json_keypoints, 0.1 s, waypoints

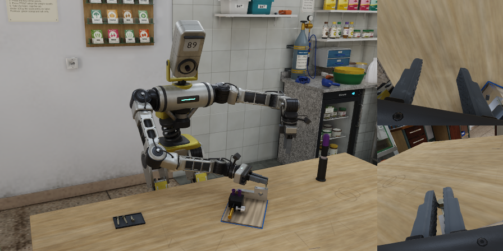R 529 160 99, 77 62 -11, 63 -78 -1, 10. L 439 350 182, -1 1 -100, 85 -52 -2, 46. Base. Camera 1633 -760 779, -85 43 -30, 45 90 1
{"right": {"points": [435.9, 85.0, 111.4, 519.4, 171.6, 98.7, 538.4, 147.9, 98.3]}, "left": {"points": [440.9, 348.4, 302.1, 467.7, 332.7, 181.6, 411.1, 367.1, 182.7]}, "base": [0.0, 0.0, 0.000]}

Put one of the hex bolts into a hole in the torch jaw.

{"right": {"points": [436.2, 85.1, 110.0, 522.8, 167.5, 96.3, 535.3, 151.9, 96.1]}, "left": {"points": [439.6, 349.0, 302.0, 467.7, 332.2, 181.9, 411.2, 366.6, 182.1]}}
